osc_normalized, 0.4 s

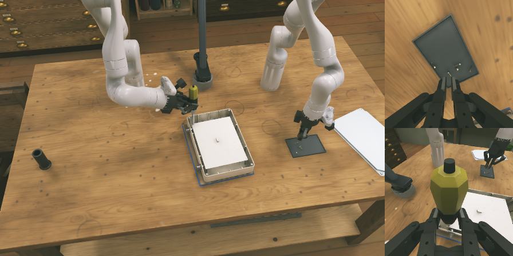R 303 -102 198, -28 77 -57, 94 34 0, 32. L 428 343 66, -1 -4 -100, 89 -47 1, 9. Camera 1148 -214 1131, -61 8 -79, 14 99 0

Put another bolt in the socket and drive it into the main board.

[0.000, 0.000, 0.000, 0.000, 0.000, 0.000, 1.00, -0.008, -0.042, 0.011, -0.002, -0.001, 0.458, 0.78]
